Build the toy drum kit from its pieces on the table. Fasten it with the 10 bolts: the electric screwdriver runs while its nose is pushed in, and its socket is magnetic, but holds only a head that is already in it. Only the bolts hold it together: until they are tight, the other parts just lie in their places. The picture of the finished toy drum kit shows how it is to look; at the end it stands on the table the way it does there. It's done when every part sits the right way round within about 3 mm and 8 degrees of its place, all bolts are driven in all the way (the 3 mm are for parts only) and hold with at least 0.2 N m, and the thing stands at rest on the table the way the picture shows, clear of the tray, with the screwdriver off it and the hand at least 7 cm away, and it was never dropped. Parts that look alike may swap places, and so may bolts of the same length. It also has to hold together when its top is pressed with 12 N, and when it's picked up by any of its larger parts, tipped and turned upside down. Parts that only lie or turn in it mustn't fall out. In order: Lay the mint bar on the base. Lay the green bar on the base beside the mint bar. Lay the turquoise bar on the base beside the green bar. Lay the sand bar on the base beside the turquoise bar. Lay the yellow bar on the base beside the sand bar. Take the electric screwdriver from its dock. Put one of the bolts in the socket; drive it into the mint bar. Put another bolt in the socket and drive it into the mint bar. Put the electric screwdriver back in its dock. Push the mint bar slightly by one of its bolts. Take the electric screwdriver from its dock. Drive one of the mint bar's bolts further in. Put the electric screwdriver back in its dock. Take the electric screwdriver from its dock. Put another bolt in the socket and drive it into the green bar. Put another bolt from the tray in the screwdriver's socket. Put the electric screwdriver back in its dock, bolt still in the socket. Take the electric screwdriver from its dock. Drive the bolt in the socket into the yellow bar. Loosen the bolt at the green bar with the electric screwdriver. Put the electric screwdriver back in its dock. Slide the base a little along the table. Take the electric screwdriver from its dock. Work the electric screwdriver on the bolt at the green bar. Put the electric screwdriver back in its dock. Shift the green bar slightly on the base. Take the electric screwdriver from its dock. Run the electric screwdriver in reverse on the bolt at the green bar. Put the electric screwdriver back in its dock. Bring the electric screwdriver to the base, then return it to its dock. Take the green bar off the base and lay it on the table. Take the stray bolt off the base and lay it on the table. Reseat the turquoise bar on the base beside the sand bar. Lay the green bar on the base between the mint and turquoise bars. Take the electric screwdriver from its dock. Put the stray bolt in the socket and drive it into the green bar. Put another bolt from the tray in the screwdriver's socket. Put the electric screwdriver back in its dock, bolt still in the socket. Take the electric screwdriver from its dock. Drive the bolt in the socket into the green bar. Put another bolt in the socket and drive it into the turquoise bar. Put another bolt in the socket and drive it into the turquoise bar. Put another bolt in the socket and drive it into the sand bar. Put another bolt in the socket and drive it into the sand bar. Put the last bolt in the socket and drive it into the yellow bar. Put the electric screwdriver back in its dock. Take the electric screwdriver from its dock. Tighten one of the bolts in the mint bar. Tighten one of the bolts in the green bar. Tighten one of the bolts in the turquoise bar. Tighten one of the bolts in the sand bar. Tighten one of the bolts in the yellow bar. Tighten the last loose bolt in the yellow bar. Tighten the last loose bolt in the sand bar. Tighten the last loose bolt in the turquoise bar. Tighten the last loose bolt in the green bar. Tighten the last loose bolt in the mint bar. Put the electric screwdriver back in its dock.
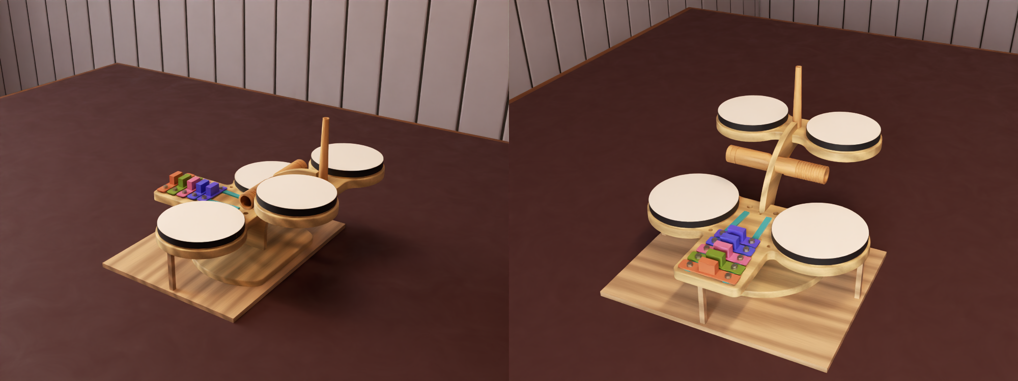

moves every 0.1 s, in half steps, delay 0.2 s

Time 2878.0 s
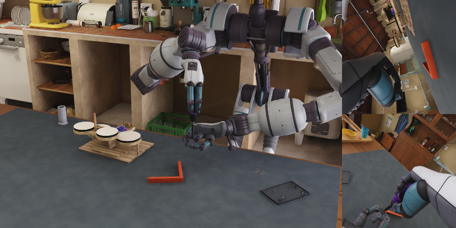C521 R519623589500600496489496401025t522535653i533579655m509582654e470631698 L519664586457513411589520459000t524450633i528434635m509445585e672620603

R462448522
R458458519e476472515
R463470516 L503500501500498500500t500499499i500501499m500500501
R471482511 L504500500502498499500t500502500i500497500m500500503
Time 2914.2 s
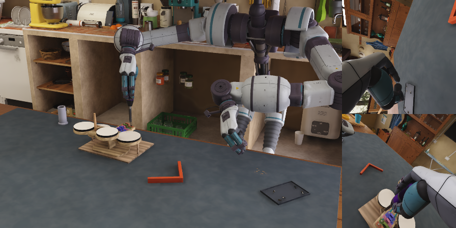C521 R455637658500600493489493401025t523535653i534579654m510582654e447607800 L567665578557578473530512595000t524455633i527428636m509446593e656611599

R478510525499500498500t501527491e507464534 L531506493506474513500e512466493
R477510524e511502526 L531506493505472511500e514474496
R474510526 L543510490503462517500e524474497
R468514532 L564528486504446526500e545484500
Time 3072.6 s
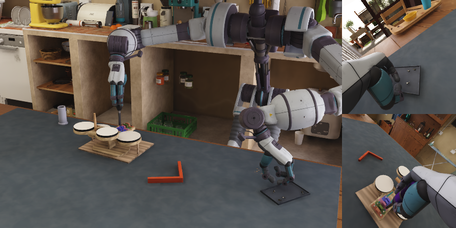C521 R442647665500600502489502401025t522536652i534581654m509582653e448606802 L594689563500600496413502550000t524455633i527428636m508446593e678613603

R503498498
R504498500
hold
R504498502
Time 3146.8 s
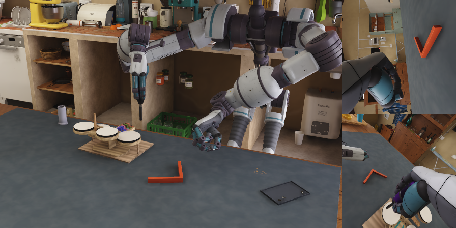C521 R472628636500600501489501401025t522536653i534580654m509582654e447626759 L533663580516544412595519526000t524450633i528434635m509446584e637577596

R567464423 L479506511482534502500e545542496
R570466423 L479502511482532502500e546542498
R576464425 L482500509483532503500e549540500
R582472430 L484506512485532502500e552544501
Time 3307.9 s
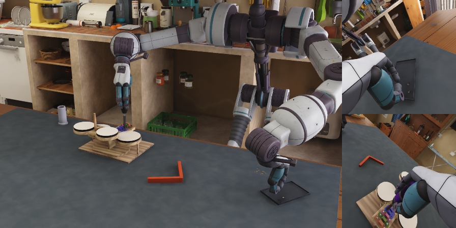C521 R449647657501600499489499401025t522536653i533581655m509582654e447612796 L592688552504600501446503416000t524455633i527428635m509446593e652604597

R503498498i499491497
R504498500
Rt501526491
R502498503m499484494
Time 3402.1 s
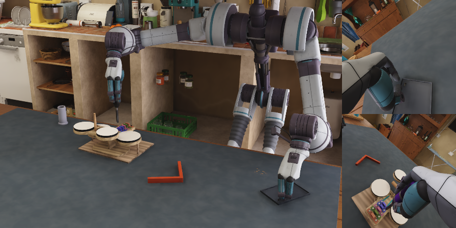C521 R440641662501600499490499401024t522536652i533580655m509582654e447607800 L595690544500600500541500591003t524458633i527425636m508446593e661684654

L498514501
L500514500
L500510500498498501500
hold
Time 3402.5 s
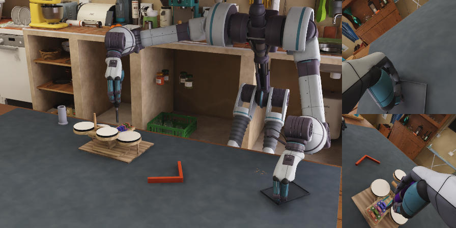C521 R440641662501600499490499401024t522536652i533580655m509582654e447607800 L593693544500600500541500591003t524458633i527425636m508446593e660684655

Rt500526491 L501500502500500500500
hold
L502500499
Rt501525492
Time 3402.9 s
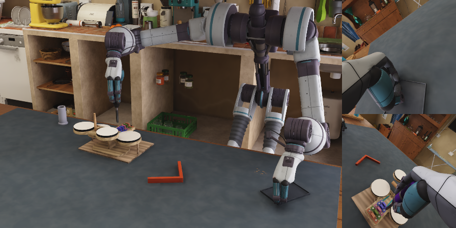C521 R440641662501600499490499401024t522536652i533580655m509582654e447607800 L593694545500600500540500592003t524458633i527425636m508446593e660685656

hold
hold
L500500500
L500502500
L500504500
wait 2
Li499500500
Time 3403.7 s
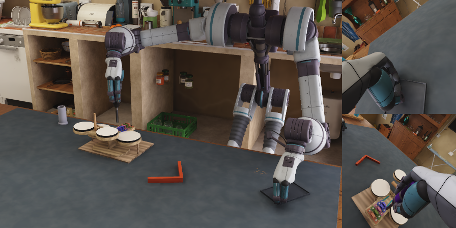C521 R440641662501600499490499401025t521536653i533580654m509582654e447607800 L593694544500600500540500592003t524459633i527425635m508446593e660685656

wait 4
Li499499500
hold
L501500502i499499501
L501498502
L502498503
L504500507
L505500511
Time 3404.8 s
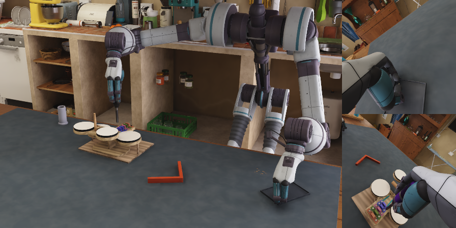C521 R440641662501600499490499401025t521536653i533580654m509582654e447607800 L593694545500600500540500592003t524459633i526424636m508446593e661685656

L506500513
L506500513i500501500
L507502512
L506502510
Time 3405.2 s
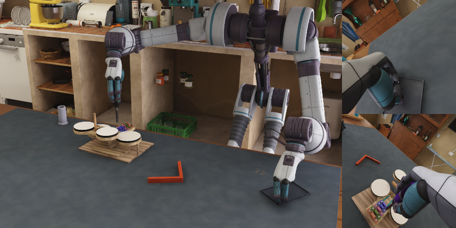C521 R440641662501600499490499401025t521536653i533580654m509582654e447607800 L594694547500600500540500592003t524459633i526425636m508446593e662686658

L506500510
L505500511
L506500513
L505500511
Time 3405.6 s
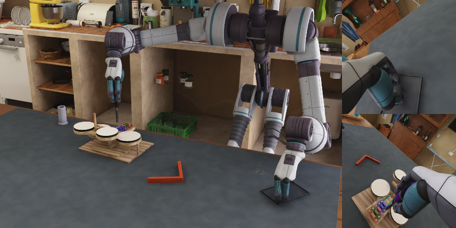C521 R440641662501600499490499401025t521536653i533580654m509582654e447607800 L595694549500600500540500592003t524459633i526425636m508446593e663687660

L505500511
L505500511
L506500510
Rt502525492 L504496507
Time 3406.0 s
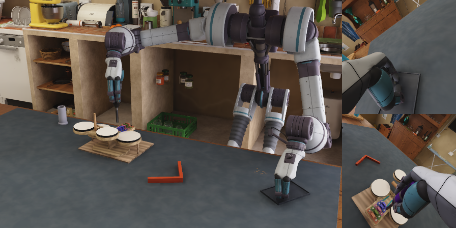C521 R440641662501600499490499401025t521536653i533580654m509582654e447607800 L596694552500600500540500592003t524459633i526425636m508446593e664687662

L502492503t500499500i500502499
L500484500500494500500t500499500i500501499
L500478500500484500500t500498499i500503498m500500498
L499476503500464500500t501496498i501504498m501501496
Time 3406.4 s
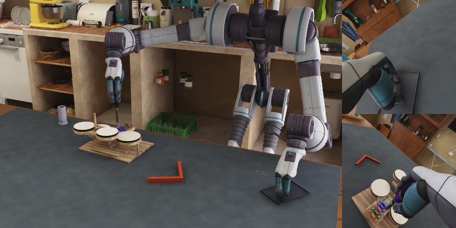C521 R440641662501600499490499401025t522536653i533580654m509582654e447607800 L597693553500600500539500592002t524458633i527426635m508446593e665687662

L499482506500442500500
L498488508498432501500m500500496e460506504
L498494508497430499500i500502500m500500496e469502496
L501498509499428498500t500499500m500500496e476494484
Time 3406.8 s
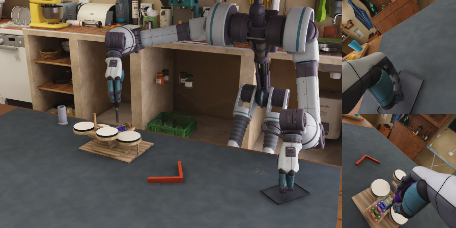C521 R440641662501600499490499401025t522536653i533580654m509582654e447607800 L596689554498600500504500600000t525455631i528430633m509446589e656689663

L499500510500426500500m500500496e474488476
L500498507499424498500t499501502i499497502m500499507e469484470
L499500510499424498500
L499500510499424498500
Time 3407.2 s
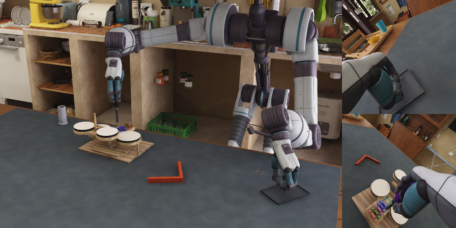C521 R440641662501600499490499401025t522536653i533580654m509582654e447607800 L597689555498600498453501588000t525454632i527431634m509446586e650687659

L499500510499424498500e393488503
L499500506498430497500e364486521
L495502508500438496500e348480536
L495502510501446497500e360472533
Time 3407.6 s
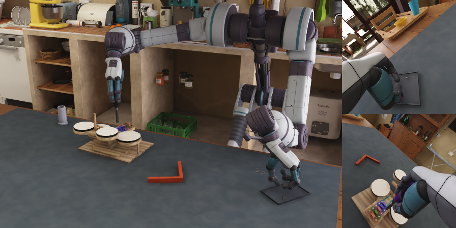C521 R440641662501600499490499401025t522536653i533580654m509582654e447607800 L597688557499600496415501552000t524455633i527428635m509445593e629685661

L496500509500456496500e392468523
L499500506500470496500e430476513
hold
hold
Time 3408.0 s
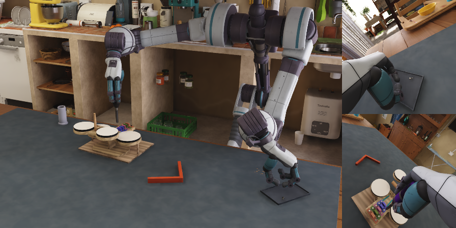C521 R440641662501600499490499401025t522536653i533580654m509582654e447607800 L596688558501600496403502523000t524455633i527428636m509445593e606680666

hold
hold
hold
hold
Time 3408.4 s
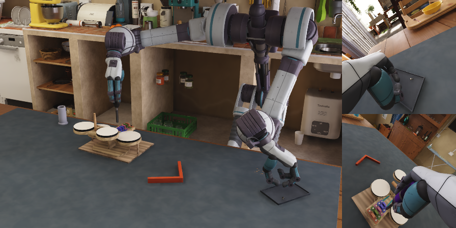C521 R440641662501600499490499401025t522536653i533580654m509582654e447607800 L596688558502600496402503521000t524455633i527428636m509445593e605680666

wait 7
Rm499485494
hold
hold
hold
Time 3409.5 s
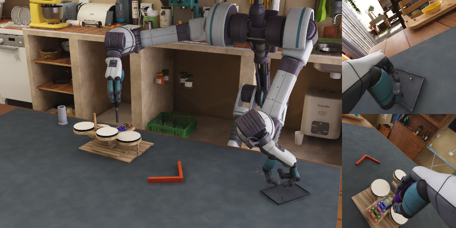C521 R440641662501600499490499401025t522536653i533580655m509582654e447607800 L596688558502600496402503521000t524455633i527428636m509445593e605680666

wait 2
L500502493500498500500
L501506483500496500500
L500510469500494500500e503486470
L499512461500492500500e508482460
L500512458500492500500e511480458
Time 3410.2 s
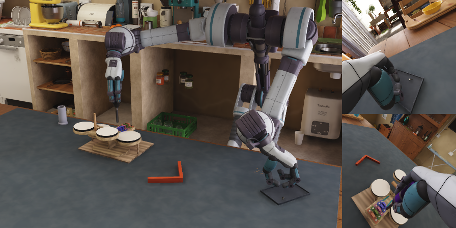C521 R440641662501600499490499401024t522536653i533580655m509582654e447607800 L596689556502600496402503520000t524455633i527428636m509445593e605678663

Rt501525492 L501516464500494500500e513484464
L501518476500496500500
L502518487e514500489
L500512496
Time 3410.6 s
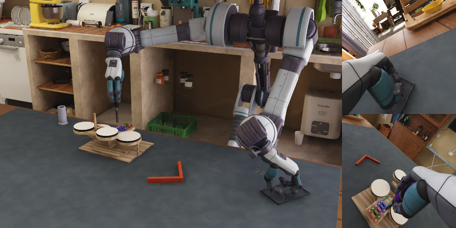C521 R440641662501600499490499401024t522536653i533580655m509582654e447607800 L596693547503600497401503514000t524455633i527428636m509445593e607675656

L500510500
L498506501499500503500e506504501
L498506501
Li500500501
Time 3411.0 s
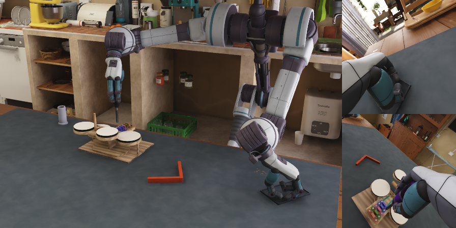C521 R440641662501600498490499401024t522536653i533580655m509582654e447607800 L596695547502600496401503514000t524455633i527428635m509445593e609675655

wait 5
L499504503
Li499500502
L501504502
hold
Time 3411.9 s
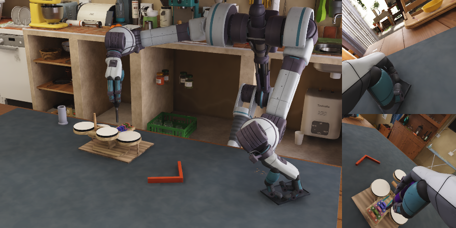C521 R440641662501600499490499401024t522536653i533580655m509582654e447607800 L596694547502600496401503514000t524455633i527429635m509445593e609675655

Li500499501
hold
Li499498501
Li499498501
hold
Li499498501
L501504502
Li499497501
L501502502
hold
Li499498502
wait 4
Lt500499500i500501500
Lt500495500i501505500
hold
Lt500496500i501505500
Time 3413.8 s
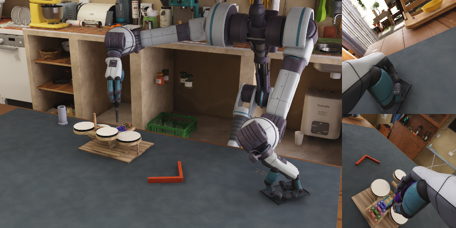C521 R440641662501600499490499401024t522536653i533580655m509582654e447607800 L596694547502600496401503514000t524455633i527428636m509445593e609675655

Lt500501500i500501499
Lt500499499i500502498m500500498
Li500502499m500500496
hold
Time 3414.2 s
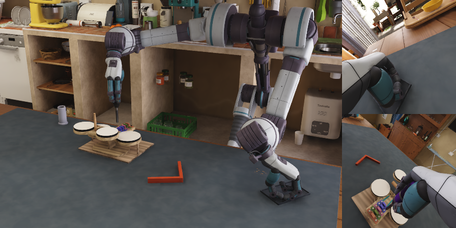C521 R440641662501600499490499401024t522536653i533580655m509582654e447607800 L596695547502600496401503514000t524451633i528433635m509445593e609675655

Lm500500497
hold
hold
Lm500500499
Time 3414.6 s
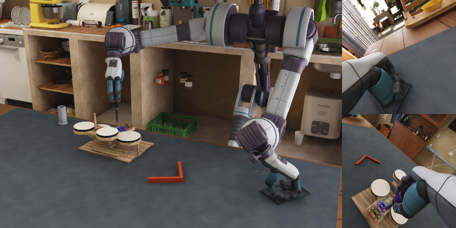C521 R440641662501600499490499401024t522536653i533580655m509582654e447607800 L596695547502600496401502514000t524451633i528434635m509445588e609675655

hold
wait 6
Li500502499m500500499
L500498500t500498499m500500498
L500494500e492496503
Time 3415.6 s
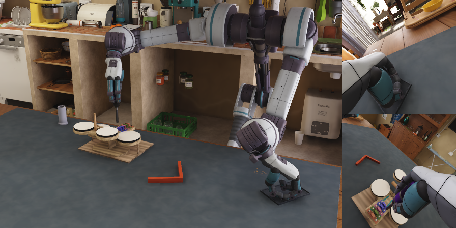C521 R440641662501600499490499401024t522536653i533580655m509582654e447607800 L596695547502600496401502514000t524451633i528434635m509445587e609675655

L500490500m500500498
L500488500
L501490502e489498502
L501492502
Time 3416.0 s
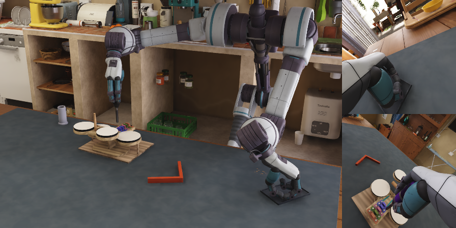C521 R440641662501600499490499401024t522536653i533580655m509582654e447607800 L596693547502600496401502514000t524451633i528434635m509445585e608675655

hold
hold
hold
hold
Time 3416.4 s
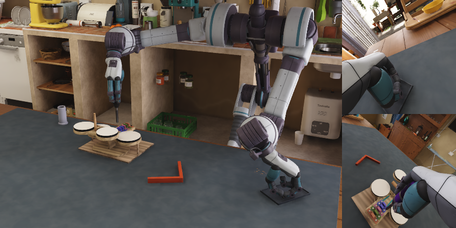C521 R440641662501600499490499401024t522536653i533580655m509582654e447607800 L596692547502600496401502514000t524451633i528434635m509445584e607675656

Rt500525492
hold
hold
Rt501525492
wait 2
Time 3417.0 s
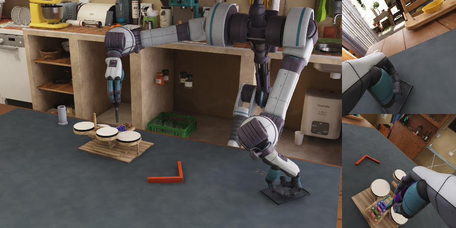C521 R440641662501600499490499401024t521536653i533580654m509582654e447607800 L596692548502600496401502514000t524451633i528434635m509445584e607675656

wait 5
Rt502525492
hold
hold
L501494506t500499500i500500499m500500501
L504488514t501502500i500497500m500501504e487502513
L505484523t500504500i499495500m500501506e478504525
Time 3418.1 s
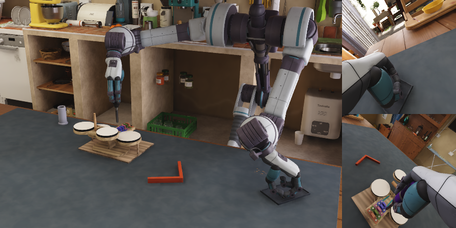C521 R440641662501600499490499401024t521536653i533580654m509582654e447607800 L597691548502600496401503514000t524451633i528433635m509445585e607675656

L504484528t500504501m499500506e476506529
L504488528m499500505
L503494524e488506522
L501498513i500499500m500500501
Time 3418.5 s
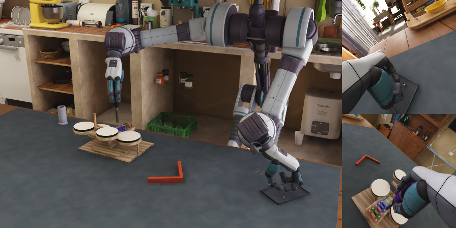C521 R440641662502600499490499401024t521536653i533580654m509582654e447607800 L597688553502600496401502514000t524455633i527429635m508446592e603676661

hold
L501500502
Ri498491497
hold
hold
